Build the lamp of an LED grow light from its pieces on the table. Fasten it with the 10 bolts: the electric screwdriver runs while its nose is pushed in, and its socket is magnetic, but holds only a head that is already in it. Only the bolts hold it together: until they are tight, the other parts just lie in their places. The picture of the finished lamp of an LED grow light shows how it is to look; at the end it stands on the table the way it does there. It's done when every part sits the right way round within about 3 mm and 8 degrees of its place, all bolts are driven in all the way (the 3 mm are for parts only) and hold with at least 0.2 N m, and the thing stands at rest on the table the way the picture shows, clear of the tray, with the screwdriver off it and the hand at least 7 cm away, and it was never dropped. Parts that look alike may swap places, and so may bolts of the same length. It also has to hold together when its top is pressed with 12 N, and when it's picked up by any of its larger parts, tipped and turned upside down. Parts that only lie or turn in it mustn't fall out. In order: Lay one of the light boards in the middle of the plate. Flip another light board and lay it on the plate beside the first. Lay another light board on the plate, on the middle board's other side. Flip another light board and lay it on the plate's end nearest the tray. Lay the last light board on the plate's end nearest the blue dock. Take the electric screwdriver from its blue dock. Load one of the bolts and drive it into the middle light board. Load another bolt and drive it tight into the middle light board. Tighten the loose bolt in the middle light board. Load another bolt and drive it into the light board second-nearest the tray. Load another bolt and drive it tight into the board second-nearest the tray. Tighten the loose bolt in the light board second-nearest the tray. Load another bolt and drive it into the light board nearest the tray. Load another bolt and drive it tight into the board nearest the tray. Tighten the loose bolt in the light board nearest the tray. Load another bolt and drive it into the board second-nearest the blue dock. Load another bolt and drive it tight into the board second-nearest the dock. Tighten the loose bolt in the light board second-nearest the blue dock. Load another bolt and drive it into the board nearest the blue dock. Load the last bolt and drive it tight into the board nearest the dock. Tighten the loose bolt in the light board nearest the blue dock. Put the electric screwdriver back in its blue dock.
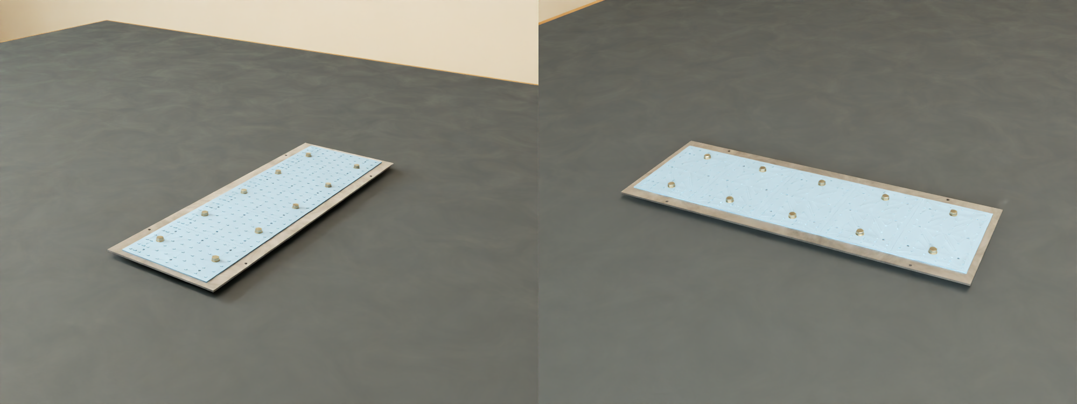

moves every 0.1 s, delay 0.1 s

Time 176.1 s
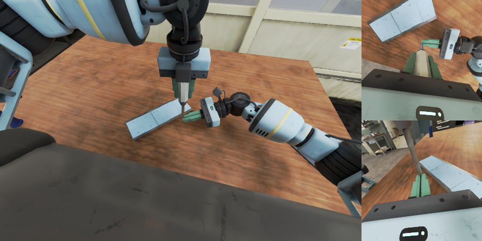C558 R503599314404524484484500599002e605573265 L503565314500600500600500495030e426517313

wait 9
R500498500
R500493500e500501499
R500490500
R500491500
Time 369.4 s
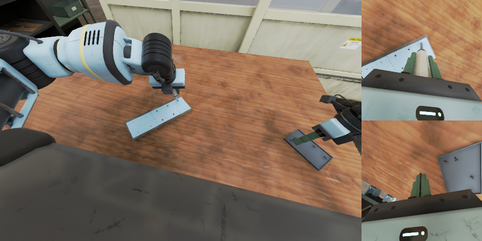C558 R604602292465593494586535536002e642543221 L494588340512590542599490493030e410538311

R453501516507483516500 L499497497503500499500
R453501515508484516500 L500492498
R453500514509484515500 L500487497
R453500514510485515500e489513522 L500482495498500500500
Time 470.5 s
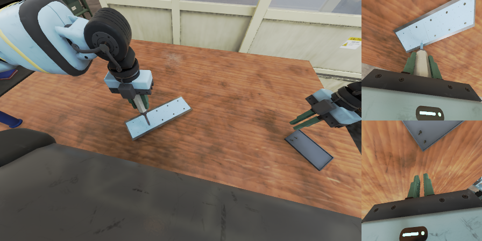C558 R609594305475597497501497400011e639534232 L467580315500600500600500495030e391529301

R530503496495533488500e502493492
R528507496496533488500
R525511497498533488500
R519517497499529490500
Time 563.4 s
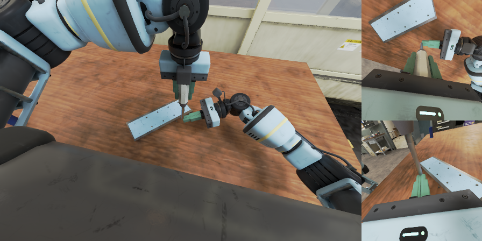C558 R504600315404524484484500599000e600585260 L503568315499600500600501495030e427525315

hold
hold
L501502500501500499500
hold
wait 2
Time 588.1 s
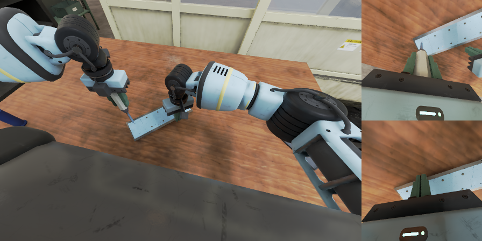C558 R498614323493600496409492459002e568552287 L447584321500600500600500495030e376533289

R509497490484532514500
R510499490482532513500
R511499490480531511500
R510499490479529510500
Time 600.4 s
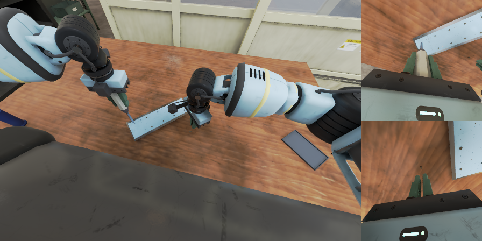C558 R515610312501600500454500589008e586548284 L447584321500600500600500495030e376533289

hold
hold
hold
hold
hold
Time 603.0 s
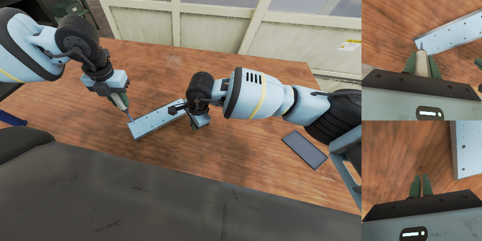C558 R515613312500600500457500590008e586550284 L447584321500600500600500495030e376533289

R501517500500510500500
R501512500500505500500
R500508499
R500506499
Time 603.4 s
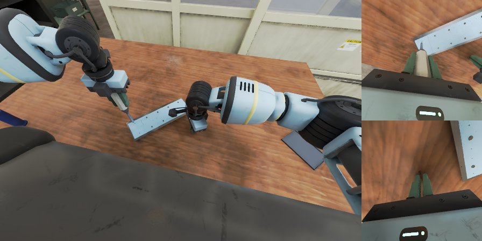C558 R515621312500600500470501595008e585554283 L447584321500600500600500495030e376533289

R500504500
hold
hold
hold
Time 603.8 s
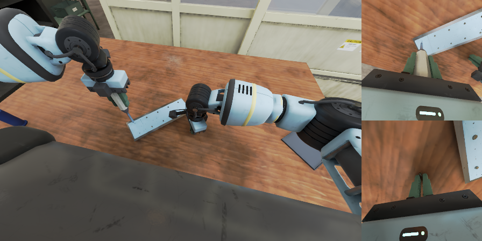C558 R515622312500600500470500595008e585555283 L447584321500600500600500495030e376533289

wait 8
R501501500
R501501500500501499500
R500501500
R500501500500500500500
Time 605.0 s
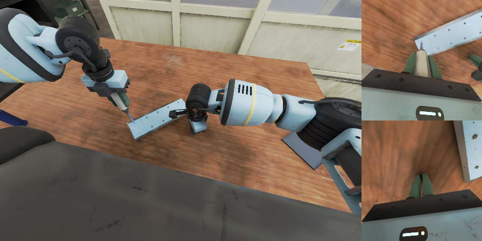C558 R515622312501600500471501596007e585555283 L447584321500600500600500495030e376533290

hold
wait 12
R499502500
R498502499
hold
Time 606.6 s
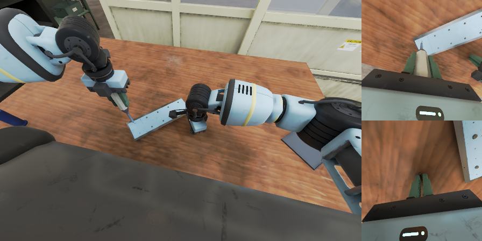C558 R515622313501600500470500595007e585555283 L447584321500600500600500495030e376533290

hold
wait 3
R498502499500500500493
hold
hold
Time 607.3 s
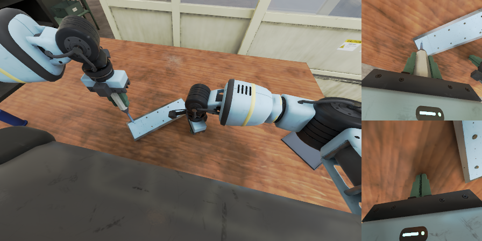C558 R515622312501600500471500596002e585555283 L447584321500600500600500495030e376533290

hold
R500501500
R500499500
R500496500
R500492500
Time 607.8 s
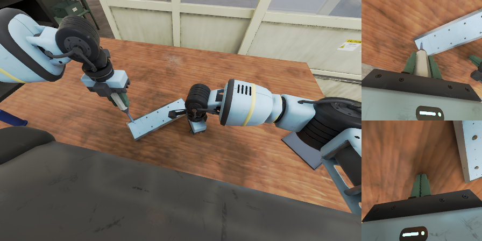C558 R515622312501600500471500596002e585555283 L447584321500600500600500495030e376533289

R500492500
hold
hold
hold
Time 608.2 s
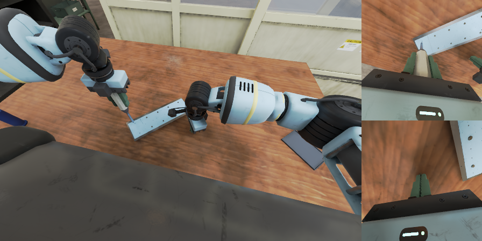C558 R515619312501600500471500596002e585553283 L447584321500600500600500495030e376533289

hold
hold
hold
hold
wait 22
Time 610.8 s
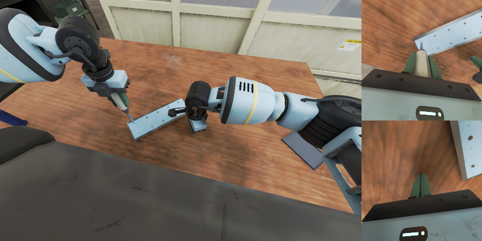C558 R515619312501600500471500596002e585553283 L447584321500600500600500495030e376533289

hold
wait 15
L500502501
L500506502e501508501
L501507503
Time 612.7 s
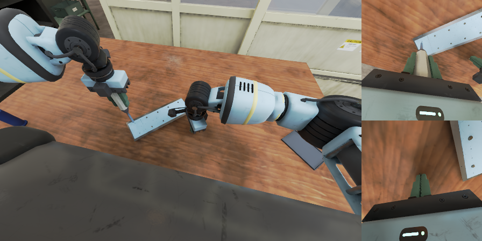C558 R515619312501600500471500596002e585553283 L447585321500600500600500495030e376534289

L501504502
hold
hold
hold
hold
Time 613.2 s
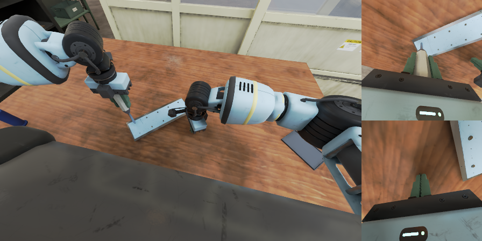C558 R515620312501600500471500596002e585553283 L447587322500600500600500495030e377536290

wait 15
L500501500
L500504501
L500505501
hold
hold
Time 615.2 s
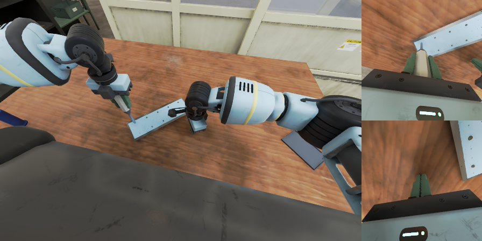C558 R515620312501600500471500596002e585553283 L447588322500600500600500495030e377537290

hold
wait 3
L500501500
L500503500
L500506500
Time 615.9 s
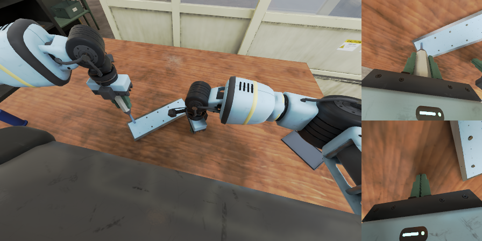C558 R515619312501600500471500596002e585553283 L447589322500600500600500495030e377537290

hold
hold
hold
hold
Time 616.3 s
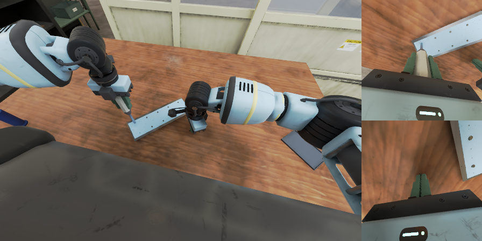C558 R515620312501600500471500596002e585553283 L447589322500600500600500495030e377537290

hold
hold
hold
hold
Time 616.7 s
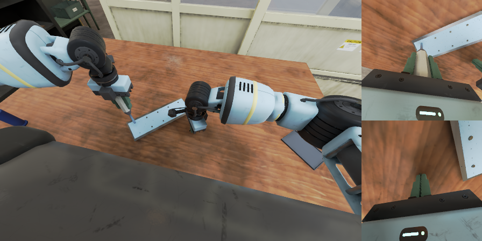C558 R515620312501600500471500596002e585553283 L447589322500600500600500495030e377537290

hold
hold
hold
hold
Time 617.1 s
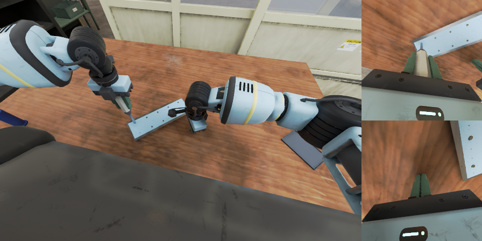C558 R515620312501600500471500596002e585553283 L447589322500600500600500495030e377537290

hold
hold
hold
hold
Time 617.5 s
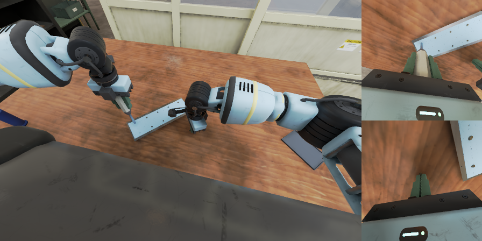C558 R515619312501600500471500596002e585553283 L447590322500600500600500495030e377537290

hold
hold
hold
hold
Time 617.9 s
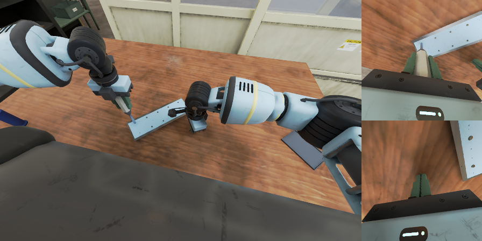C558 R515619312501600500471500596002e585553283 L447590322500600500600500495030e377537290

hold
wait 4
R500499500 L499502501499500499500
R499495500499500502500 L498501505496500498500
R499493501499500504500 L497501509492500496500
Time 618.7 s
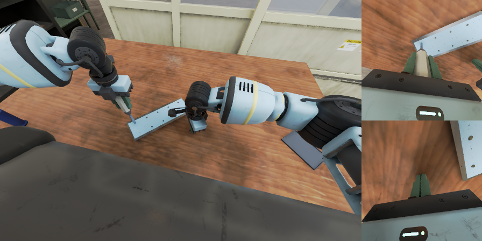C558 R515619312501600500470500596002e585553283 L447589322500600499600500495030e377537290

R498495501499501508500 L495503512488500495500
R497496501498501513500 L494504515486500494500
R497496502497502517500 L493505516484500493500
R496496503496502520500 L493505517484500493500
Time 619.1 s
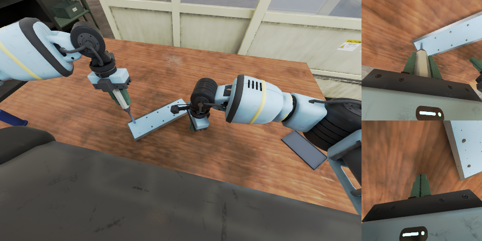C558 R514617313486599497472498596002e592556280 L445590328509597479599491496030e379539293

R496496502496502522500 L493505516485500493500
R496495503496502522500 L494505514487500494500
R496494503496502523500 L495503511490500495500
R495494503495503523500 L497500508493500496500
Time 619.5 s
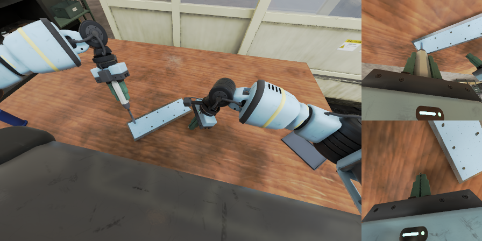C558 R512615314459591493475496597002e599562275 L442592334517590460598481499030e383541296

R496494503495502522500 L499497503
R496494503495502522500 L500492501
R496494503495502523500 L501483501501500501500
R496493503495502523500 L507475500503500502500
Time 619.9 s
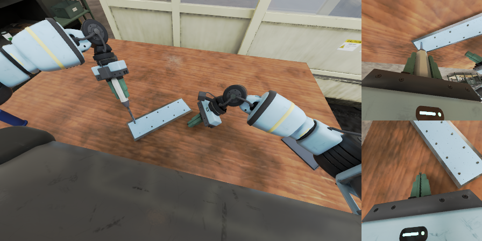C558 R511612315431571488480496598002e603571267 L441591336520587455597477500030e385542298

R496493503494501522500 L519468496505500503500
R496493503494501522500 L530465492507500503500
R496494502495501520500 L537467489508500503500
R496495501496501517500 L541472487509500503500
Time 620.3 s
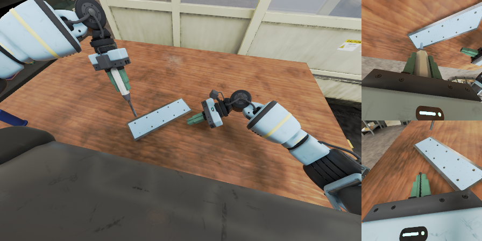C558 R509609317411543485483499598002e601582262 L449578335517591461598481499030e387537299

R495497500497501512500 L543477486509500504500
R493498499498500507500 L544480485508500504500
R492499499 L546482485508500503500
R492500499 L547483485509500503500e533483515
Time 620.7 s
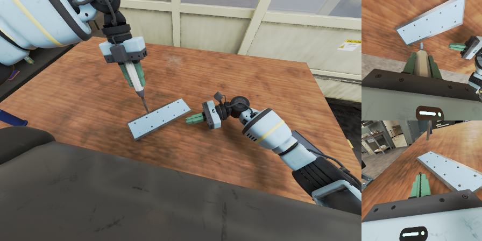C558 R507607317404525484484500599002e598588259 L467568329511596474599488497030e395531305

R494500499 L548486485509500504500
R497500499 L549489484509500504500
L549495483509500504500
R500500500 L545501483509500504500
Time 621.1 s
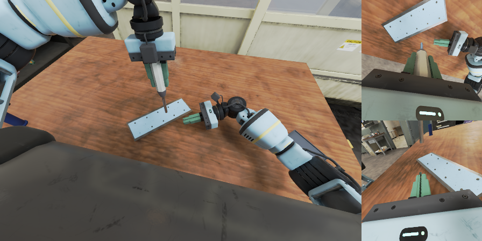C558 R504607316404524484483500599002e596588260 L488562322505599487600494496030e412524311

L534509486508500503500e534492505
Re502499501 L521514491506500502500
L509514495
L503509498
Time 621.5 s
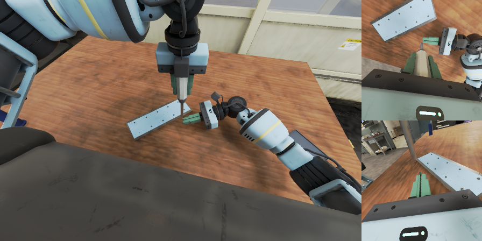C558 R504607316404524484484500599002e597587260 L504566316500600500600500495030e427520314

R499502499 L499507499500500500500
hold
hold
hold
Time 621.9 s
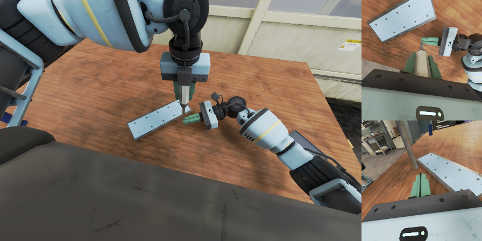C558 R504607316404524484483500599002e597588260 L504569315500600500600500495030e427522314

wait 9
R500499499
R500495498
R500490496
R500490496
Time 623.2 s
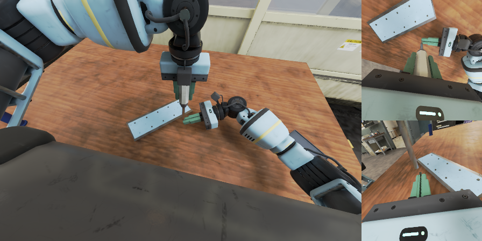C558 R504606316404524484484500599002e597588260 L504568315500600500600500495030e427522314

R500494498
hold
hold
hold
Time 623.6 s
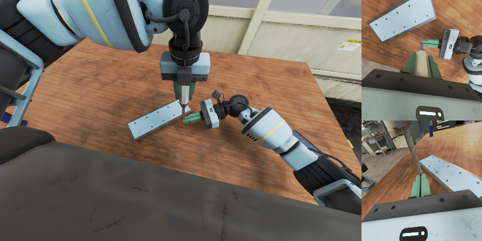C558 R504603315404524484484500599002e598587259 L504568315500600500600500495030e427522314

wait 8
R500498500
R500494500
R500490500
R500492500
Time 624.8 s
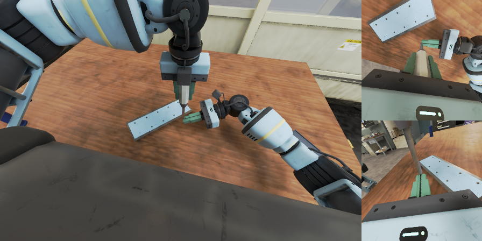C558 R504603315404525484483500599002e599587259 L504568315499600500600501495030e427522314

R500494500
L500502500
hold
hold
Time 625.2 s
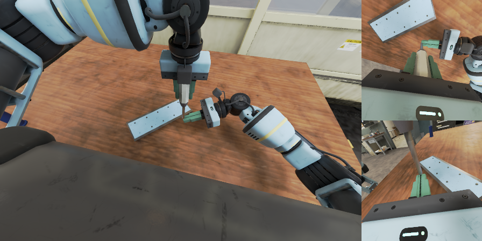C558 R504601315405525484484500599002e599586260 L504567315500600500600500495030e427521314

hold
hold
hold
hold
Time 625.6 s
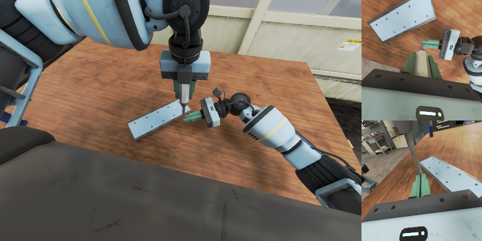C558 R504601315405525484484500599001e599586260 L504567315500600500600500495030e427521314

hold
hold
hold
hold
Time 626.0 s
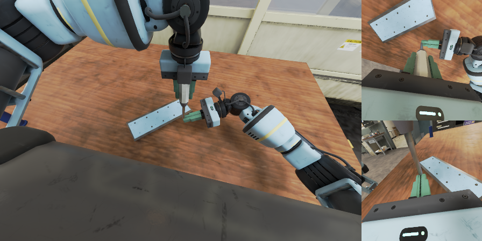C558 R504601315405525484483500599001e599586260 L504567315500600500600500495030e427521314

hold
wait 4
R500499500500500501514
hold
hold
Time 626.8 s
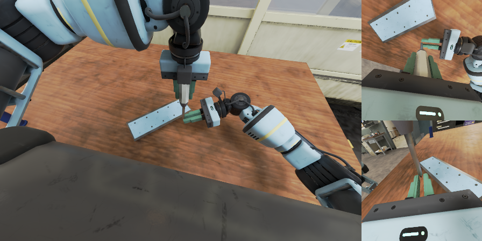C558 R504600315404524484483500599015e599586260 L504568315500600500600500495030e427521314

hold
R502503500 L500497500
R509506501 L500492500
R519510502500500497500 L497486499
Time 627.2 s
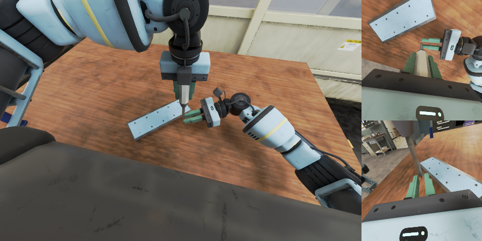C558 R504601315404524484483500599015e599586260 L504568315500600500600500495030e427522314

R531514501501500490500 L488482498
R540515497503500483500 L477483496
R545510492504500477500 L466491495
R546504489504500473500 L459500494
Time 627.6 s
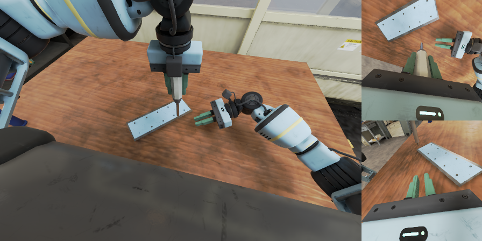C558 R521607314412546486484500599015e610579257 L494561314500600500600500495030e418519312

R546499487504500471500 L457506494
R546496484504500470500 L458510494
R545493482504499471500 L460513494
R545491481504499471500 L461515494
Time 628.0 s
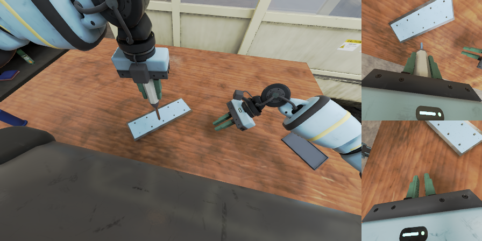C558 R542605308440580490484500599015e623563253 L476566311500600500600500495030e400524306

R545490481504500471500 L462516494
R546489482504500472500 L464518495
R547489482504499474500 L468521495
R547489483503499476500 L473523496e474510480
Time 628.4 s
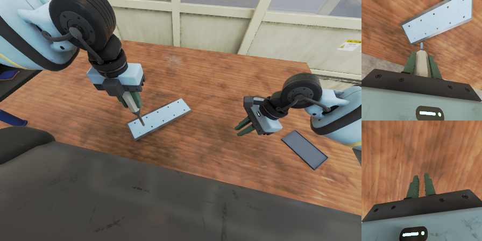C558 R559601301473596496484500599015e629554250 L462573309500600500600500495030e388528300

R541491485502500481500 L483521498
R532493488501500487500 L491518499
R523496491500499492500 L496515499
R515496495500499495500 L498508500
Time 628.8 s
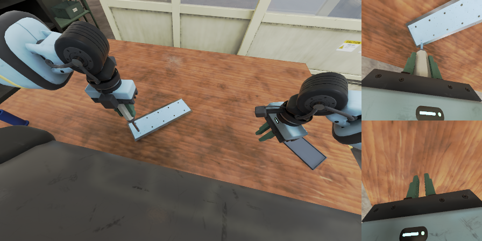C558 R576599295498600499484500599015e633548244 L456583308500600500600500495030e380534294

R507498497
R502500499 L500500500
hold
hold
hold
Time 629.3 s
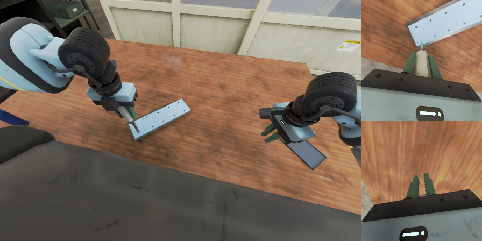C558 R578598294501600499484501599015e635547242 L455585309500600500600500495030e380535293

hold
hold
hold
hold
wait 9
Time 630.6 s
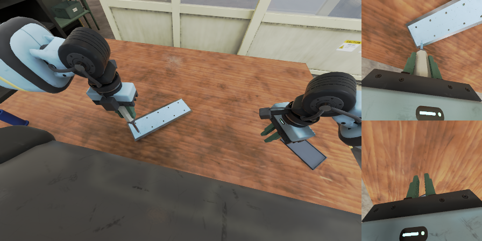C558 R578598294501600499484501599015e634547242 L455585309500600500600500495030e380535293

hold
hold
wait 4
L500502501
L500506503
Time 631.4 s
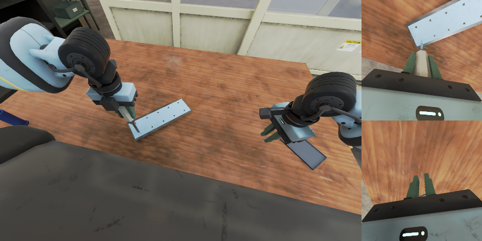C558 R578598294501600499484501599015e634547242 L455585309500600500600500495030e380535293

L500508503e500510500
L500506502
hold
hold
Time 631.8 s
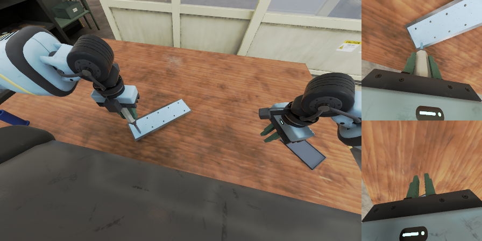C558 R578599294501600499484501599015e634547242 L455589310500600500600500495030e380538293

hold
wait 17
L500501500
L500503500e500507500
L500504500
